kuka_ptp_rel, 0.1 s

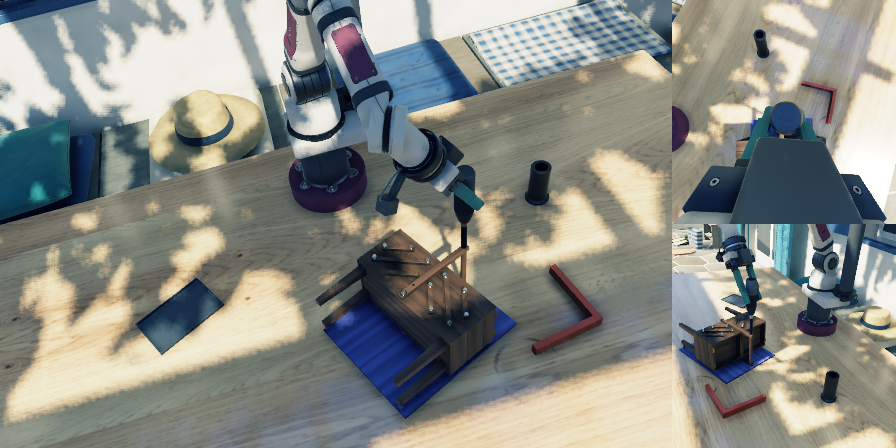R joints -7 22 96 9 86 -138, 360 176 250, -16 51 -85, 95 30 0, 32. Camera 971 -83 947, -67 5 -74, 24 96 -14

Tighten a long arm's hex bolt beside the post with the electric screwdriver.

PTP_REL {A1 0.00, A2 -0.07, A3 -0.12, A4 -0.11, A5 0.20, A6 0.03}
GRIP(0.0)
